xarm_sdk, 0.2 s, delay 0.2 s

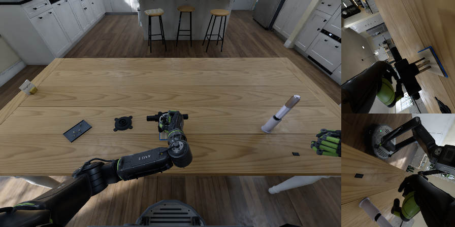R 360 -532 148, 72 44 -54, -65 70 -30, 10, tips 18 29 106, 18 65 108, 6 43 74, -10 41 66, -21 39 59. L 475 28 119, 65 70 -31, -72 69 4, 2, tips 18 -35 106, 18 -60 108, 7 -45 63, -10 -43 56, -22 -42 51. Base. Head 0 50. Camera 98 -4 602, 64 0 -77, 0 -100 0
right.set_servo_cartesian([360.1, -532.2, 147.8, -150.9, 51.8, -113.2])
right.set_gripper_position(89)
right.move_thumb(18.1, 29.2, 106.3)
right.move_index(17.8, 65.2, 107.7)
right.move_middle(6.4, 43.3, 74.3)
right.move_ring(-9.6, 40.5, 65.6)
right.move_little(-21.5, 39.4, 59.1)
left.set_servo_cartesian([474.8, 28.1, 118.8, 172.7, 71.7, -140.6])
left.set_gripper_position(21)
left.move_thumb(18.2, -34.7, 106.4)
left.move_index(18.2, -59.5, 107.6)
left.move_middle(6.7, -44.6, 62.9)
left.move_ring(-10.0, -42.6, 56.2)
left.move_little(-22.0, -41.7, 50.7)
base.move(0.0, 0.0, 0.0)
head.move(0.0, 49.9)

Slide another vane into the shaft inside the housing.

right.set_servo_cartesian([360.2, -532.3, 148.0, -151.0, 51.8, -113.2])
right.move_thumb(18.0, 29.0, 106.3)
right.move_index(17.8, 65.2, 107.6)
right.move_middle(6.4, 43.3, 73.8)
right.move_ring(-9.6, 40.5, 65.7)
right.move_little(-21.4, 39.6, 58.9)
left.set_servo_cartesian([472.4, 29.6, 117.4, 173.0, 71.7, -140.3])
left.set_gripper_position(0)
left.move_thumb(18.3, -39.4, 104.1)
left.move_index(19.4, -55.4, 105.5)
left.move_middle(6.7, -44.5, 63.3)
left.move_ring(-10.5, -42.0, 56.8)
left.move_little(-21.7, -41.7, 50.6)
base.move(0.0, 0.2, 0.0)
